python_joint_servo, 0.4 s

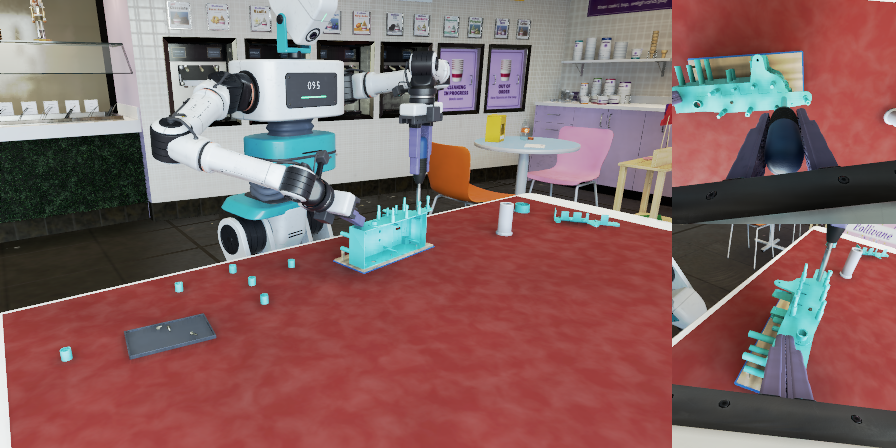R joints 61 56 -78 84 -43 66 -92, 452 -149 120, -12 85 -51, 99 14 1, 0. L joints 98 19 -88 85 -84 95 -113, 485 55 223, 1 0 -100, -1 100 0, 35. Torso joints 349. Base. Camera 1193 -997 462, -66 69 -30, 72 69 -1
right.servo_j([1.068, 0.980, -1.355, 1.466, -0.744, 1.157, -1.609])
right.gripper.move(0.000)
left.servo_j([1.706, 0.325, -1.542, 1.485, -1.458, 1.651, -1.964])
left.gripper.move(0.035)
torso.move(0.349)
base.move(0.000, 0.000, 0.000)

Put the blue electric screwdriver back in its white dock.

right.servo_j([1.082, 0.988, -1.361, 1.489, -0.768, 1.154, -1.575])
right.gripper.move(0.005)
left.servo_j([1.720, 0.327, -1.530, 1.483, -1.444, 1.666, -1.966])
left.gripper.move(0.025)
